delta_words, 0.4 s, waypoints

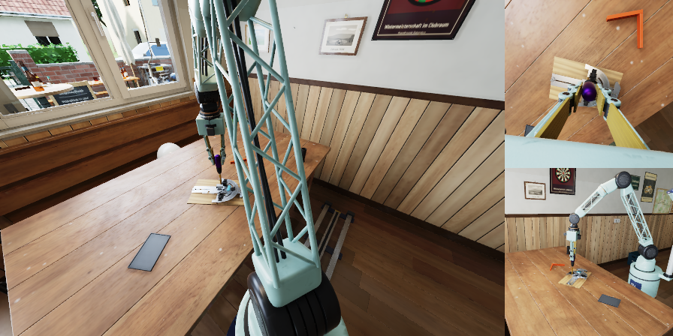R -184 501 744, 1 100 0, 100 -1 5, 34. Base. Head -56 37. Camera 1456, 0 60 80, 100 0 0

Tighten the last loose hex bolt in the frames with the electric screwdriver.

R down 4 tipaway 0 close 34 B500500500
